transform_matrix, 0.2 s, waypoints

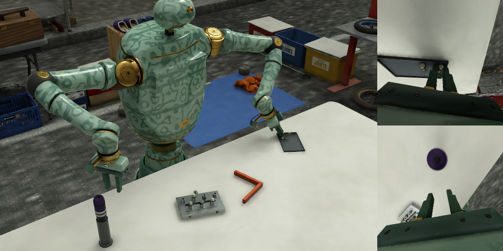R 327 -489 194, 0 0 -100, -90 -44 0, 32. L 377 406 21, 28 45 -85, -72 69 13, 13. Base. Camera 1303 -1056 1132, -62 58 -54, 69 72 -1
right matrix: 0.442 -0.897 0.005 0.327 -0.897 -0.442 0.001 -0.489 0.001 -0.005 -1.000 0.194; gripper: 0.032
left matrix: -0.640 -0.715 0.282 0.377 -0.571 0.688 0.449 0.406 -0.515 0.126 -0.848 0.021; gripper: 0.013
base: 0.000 0.000 0.000

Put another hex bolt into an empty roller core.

right matrix: 0.442 -0.897 0.005 0.328 -0.897 -0.442 0.001 -0.489 0.001 -0.005 -1.000 0.194
left matrix: -0.639 -0.715 0.282 0.378 -0.572 0.688 0.448 0.406 -0.514 0.125 -0.849 0.030; gripper: 0.000
